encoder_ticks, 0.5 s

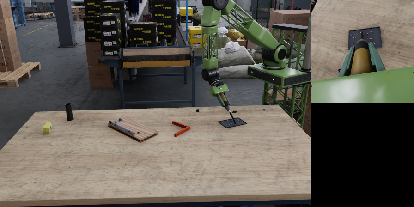R joints -4 50 133 95 46 -5, 630 213 94, -4 71 -70, 100 6 0, 34. Torso joints 700. Base. Camera 1798 1692 845, -39 -85 -37, -90 43 -3
2003,2621,3560,3130,2566,1987,34,700,0,0,2048

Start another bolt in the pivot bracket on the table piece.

1991,2620,3607,3268,2575,1928,23,700,0,0,2048
